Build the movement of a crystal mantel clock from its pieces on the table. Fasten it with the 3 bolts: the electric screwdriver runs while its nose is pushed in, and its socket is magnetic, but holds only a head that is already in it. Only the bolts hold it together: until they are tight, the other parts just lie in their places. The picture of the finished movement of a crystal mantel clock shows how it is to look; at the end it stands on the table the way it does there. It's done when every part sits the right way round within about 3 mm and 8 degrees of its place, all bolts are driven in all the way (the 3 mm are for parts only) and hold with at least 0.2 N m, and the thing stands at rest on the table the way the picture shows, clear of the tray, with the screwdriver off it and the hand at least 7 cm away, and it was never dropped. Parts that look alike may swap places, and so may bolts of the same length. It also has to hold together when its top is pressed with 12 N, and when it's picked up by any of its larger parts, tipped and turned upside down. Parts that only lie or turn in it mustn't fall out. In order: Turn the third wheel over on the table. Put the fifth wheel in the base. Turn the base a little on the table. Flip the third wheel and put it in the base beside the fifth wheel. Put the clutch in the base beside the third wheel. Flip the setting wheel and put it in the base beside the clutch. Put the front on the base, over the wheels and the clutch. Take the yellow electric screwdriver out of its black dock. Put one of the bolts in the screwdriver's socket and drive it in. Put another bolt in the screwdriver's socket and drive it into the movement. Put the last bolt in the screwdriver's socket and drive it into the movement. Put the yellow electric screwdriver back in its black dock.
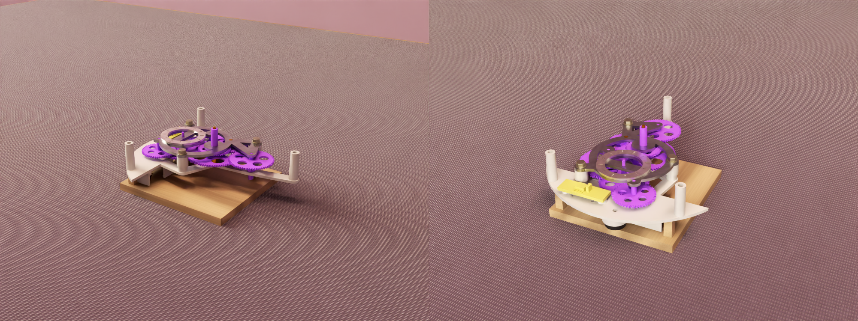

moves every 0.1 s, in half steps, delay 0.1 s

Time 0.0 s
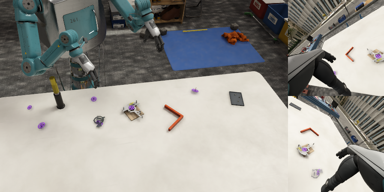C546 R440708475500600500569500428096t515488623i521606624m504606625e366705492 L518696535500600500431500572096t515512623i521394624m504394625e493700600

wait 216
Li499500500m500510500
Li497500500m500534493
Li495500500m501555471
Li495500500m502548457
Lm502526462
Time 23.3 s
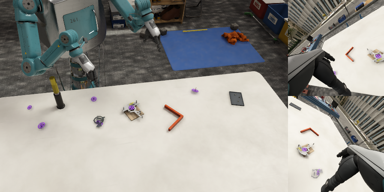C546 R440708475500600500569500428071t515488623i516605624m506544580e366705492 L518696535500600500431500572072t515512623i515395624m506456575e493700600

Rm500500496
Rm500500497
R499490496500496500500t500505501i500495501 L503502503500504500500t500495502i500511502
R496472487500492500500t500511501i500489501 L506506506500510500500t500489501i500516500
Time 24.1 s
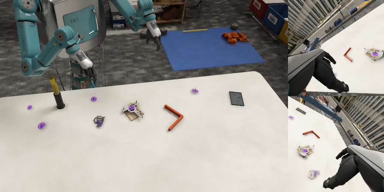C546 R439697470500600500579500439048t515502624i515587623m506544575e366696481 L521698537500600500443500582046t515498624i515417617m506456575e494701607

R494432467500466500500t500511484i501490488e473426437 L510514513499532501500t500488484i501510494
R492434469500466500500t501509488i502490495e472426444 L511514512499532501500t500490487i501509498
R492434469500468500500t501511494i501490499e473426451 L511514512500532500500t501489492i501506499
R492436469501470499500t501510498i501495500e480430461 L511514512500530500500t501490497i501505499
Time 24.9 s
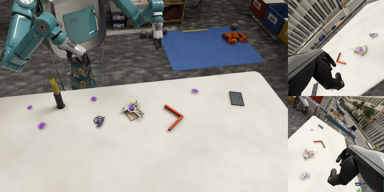C546 R436671457500600500597500478015t517526606i517567607m506544574e361671465 L524704542500600500481500598015t517476606i517434607m506457574e497700615

R497482491500496500500t502518493i504481490m500500497 L503504506500506500500t502482493i504518491m500500497
R499492496i502488495m500500497 Lt502485495i502511495m500500497
Rt500494503i498511506m500500502 L500502500t500506504i498488506m500500502
Rt499491504m500500502 Lm500501503
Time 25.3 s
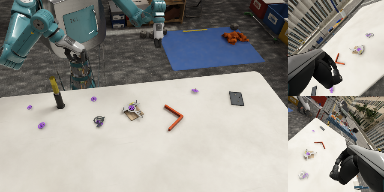C546 R436667455500600500598500480000t518539602i520552601m506544570e361669464 L525705542500600500485500599000t518461601i520448601m506457570e497700616

Rt499491505i498512506 Li498488505
Rt500496502m500500502 Li499496502m500500502
R500506500 L501506499
R499518499e493512496 L503518497m500499501e512510510
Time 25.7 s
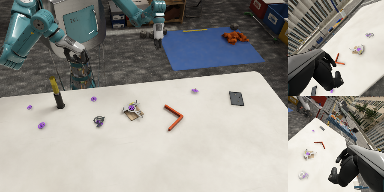C546 R436668455500600500598500480010t518529606i518565608m506543573e361669464 L525705542500600500485500599008t517470606i518435608m506457573e497700616

R499532499e493526493 L501532499e521522516
R501546499e497542491 L501544499e521536516
R501554499e500552492 L501554499e519544515
R500562500e500560489 L500562500e521554513
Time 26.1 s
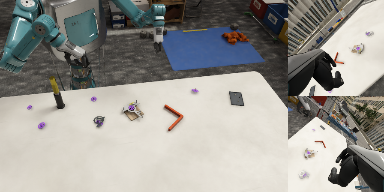C546 R436676455500600500598500480010t518529606i518565608m506543574e360677463 L525713542500600500485500599009t518470606i518435608m506457574e500706620

R500566500e500566486 L500566500e524562513
R501568499e501568480 L500568500e528568512
R501568499501500501500e501568475 L500568500e535570511
R500562500e502566470 L500562500e541570511
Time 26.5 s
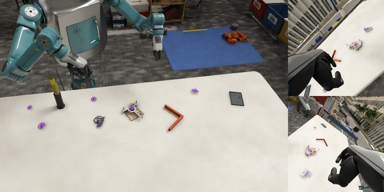C546 R436690455500600500598500480010t518529606i518565608m506543574e359691462 L525727542500600500485500599009t518470606i518435608m506457574e501717623

R499554501e499560467 L499554501e545566510
R499544501e498550466 L500544503e548558510
R499530501e498536466 L500530503e548546510
R499516501499500499500e498520469 L499516501e545528510
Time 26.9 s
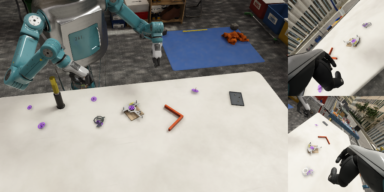C546 R436701455500600500598500480010t518529606i518565608m506543574e359700460 L525738542500600500484500599009t518470606i518435608m506457574e505725626

R499502501e496508476 L500504500e537514507
hold
hold
hold
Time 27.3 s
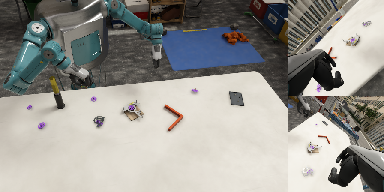C546 R436701455500600499598500480010t518529606i518565608m506543574e359701457 L525739542500600500484500599009t518470606i518435608m506457574e510726627

hold
hold
hold
hold
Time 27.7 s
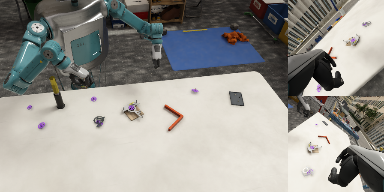C546 R436701455500600500598500480010t518529606i518565608m506543574e358701457 L525739542500600500484500599009t518470606i518435608m506457574e510726627

hold
R500502500
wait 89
R492508500500496497500t500505500i500495500
R475524499499492496500t500504499i500496498m500500499
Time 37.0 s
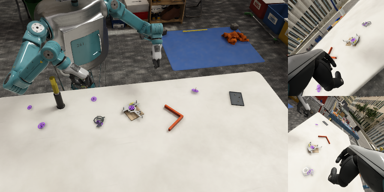C546 R435702455501600500598499481009t518530606i518564608m506543574e357702457 L525739542500600500484500599009t518470606i518435608m506457574e510726627

R456542497499484493500t501511496i502490495m500500497
R439558497496476490500t502516492i503485491
R431564497493472487500i502488494m500500497
R432562498492470486500t500507498i501494499m500500497e391514559
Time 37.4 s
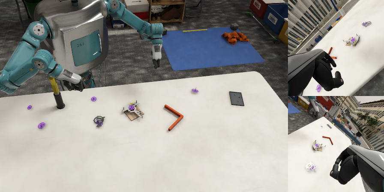C546 R424713454509600497600491497000t519541602i520553603m506543571e336705465 L525739542500600500484500599009t518470606i518435608m506457574e510726627

R438560498492468486500t499493503i499507505m500500502
R442560497492468488500t499492504m500500502
R442558497489468488500
R439558497489468488500i499502501m500500502
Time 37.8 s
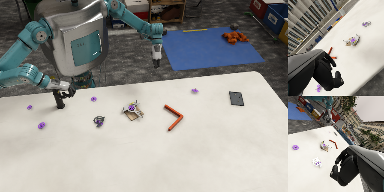C546 R412725453521598493596481521001t518535606i519560607m507543572e322713478 L525739542500600500484500599009t518470606i518435608m506457574e510726627

R442558497489470488500m500500502
R445556497488470490500
R446554499485468490500
R445554500485468490500
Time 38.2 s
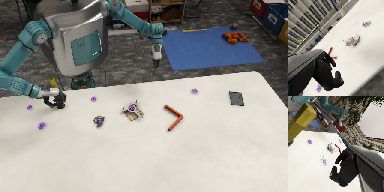C546 R400737453532594490587476543003t518534607i518560608m507543574e319723490 L525739542500600500484500599009t518470606i518435608m506457574e510726627

R445554500485468490500
R446556499483470491500
R445558497480470491500
R442560497480470491500
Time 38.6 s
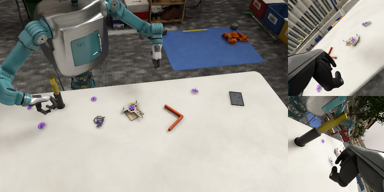C546 R388748452542590486573476564003t518534607i518560608m507543574e318727498 L525739542500600500484500599009t518470606i518435608m506457574e510726627

R439562497480472491500
R439566497480472491500
R439566497482474492500
R446558499483478494500
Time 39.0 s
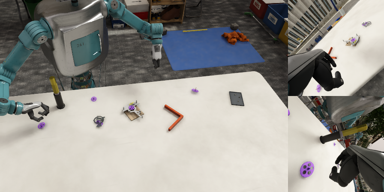C546 R376762451552584484556481580003t518534607i518560608m507543574e317729502 L525739542500600500484500599009t518470606i518435608m506457574e510726627

R456548500486484497500
R470540501490490498500
R483530500
R496522498
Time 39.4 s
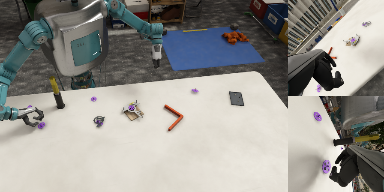C546 R369771451555581482549486586003t518534607i518560608m507543574e317729504 L525739542500600500484500599009t518470606i518435608m506457574e510726627

R501514499
hold
hold
hold
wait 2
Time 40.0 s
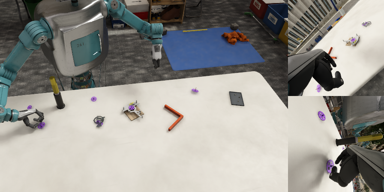C546 R369772451555582482549486586003t518534607i518560608m507543574e317730504 L525739542500600500484500599009t518470606i518435608m506457574e510726627

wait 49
R501504501
R503508503
R504512502
R503510500
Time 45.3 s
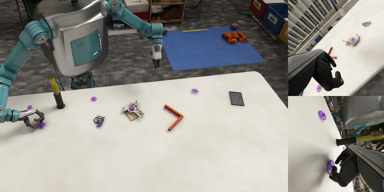C546 R370774451555582482549486586003t518534607i518560608m507543574e318730504 L525739542500600500484500599009t518470606i518435608m506457574e510726627

R503508500
hold
R500502500
R500502500t500502500i500498500
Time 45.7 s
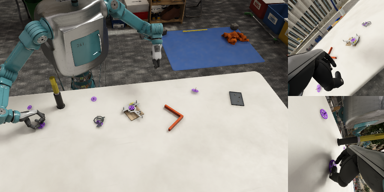C546 R370775451555582482549486586003t518534607i518560608m507543574e318731504 L525739542500600500484500599009t518470606i518435608m506457574e510726627

Rt500505500i501495500
hold
Ri501495500
Ri500495500
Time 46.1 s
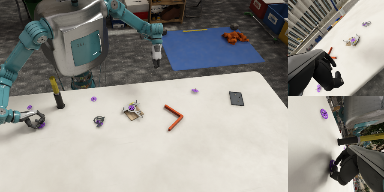C546 R370775451555582482549486586000t518538607i519555608m507543574e318731504 L525739542500600500484500599009t518470606i518435608m506457574e510726627

Rt500501500
Rt500499498i500499499
Rt500500497i500499498m500500497
R500500500
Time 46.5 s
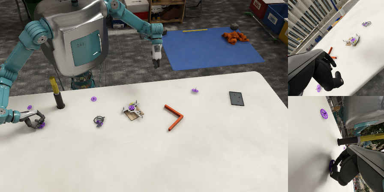C546 R370775451555582482549486586000t518538606i519553607m507543573e318731504 L525739542500600500484500599009t518470606i518435608m506457574e510726627

Rt500503499i500497499m500500497
Rm500500497
R500498500m500500497
R500496500m500500497
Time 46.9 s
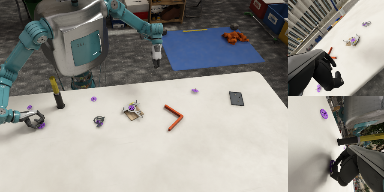C546 R370775451555582482549486586000t517538606i519552608m507544569e318731504 L525739542500600500484500599009t518470606i518435608m506457574e510726627

R500494500
R499490501
R500486500
R500482500
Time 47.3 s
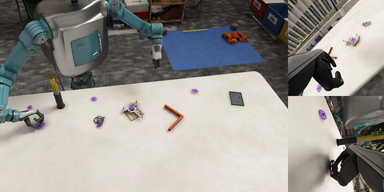C546 R370773451555582482549486586000t517538606i519552608m507544567e317730504 L525739542500600500484500599009t518470606i518435608m506457574e510726627

R500488500
hold
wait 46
R500498500
R500490500
